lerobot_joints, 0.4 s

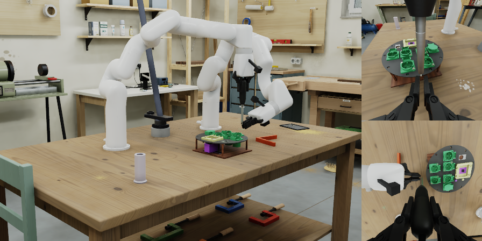R joints 76 27 -35 76 15 82 49, 440 126 287, 2 -1 -100, -13 -99 1, 31. L joints -18 24 15 127 59 76 -149, 447 157 105, -24 -90 -37, -97 26 0, 8. Camera 1681 -1496 498, -70 69 -18, 70 72 0
{"right_j1.pos": 75.6, "right_j2.pos": 27.3, "right_j3.pos": -34.9, "right_j4.pos": 75.6, "right_j5.pos": 14.6, "right_j6.pos": 81.6, "right_j7.pos": 48.9, "right_grip.pos": 35, "left_j1.pos": -18.5, "left_j2.pos": 24.0, "left_j3.pos": 14.7, "left_j4.pos": 126.9, "left_j5.pos": 58.5, "left_j6.pos": 75.6, "left_j7.pos": -149.1, "left_grip.pos": 9}

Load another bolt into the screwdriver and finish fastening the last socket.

{"right_j1.pos": 75.3, "right_j2.pos": 25.1, "right_j3.pos": -35.4, "right_j4.pos": 77.4, "right_j5.pos": 13.7, "right_j6.pos": 81.8, "right_j7.pos": 47.8, "right_grip.pos": 0, "left_j1.pos": -21.1, "left_j2.pos": 22.1, "left_j3.pos": 12.3, "left_j4.pos": 128.1, "left_j5.pos": 57.6, "left_j6.pos": 77.6, "left_j7.pos": -145.7, "left_grip.pos": 10}
